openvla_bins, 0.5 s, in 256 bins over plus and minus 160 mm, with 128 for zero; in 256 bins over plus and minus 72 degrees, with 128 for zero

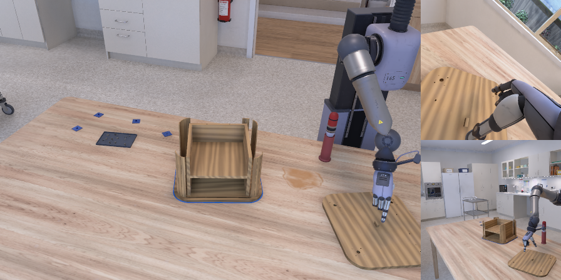R 518 200 1144, 22 78 59, -42 62 -66, 61, tips 13 -11 103, 13 88 104, 5 37 62, -9 34 56. Base. Camera 912, 1 -83 -56

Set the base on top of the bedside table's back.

131 118 136 133 167 168 192 128 128 128 128 128 128 128 128 128 128 128 128 128 128 128
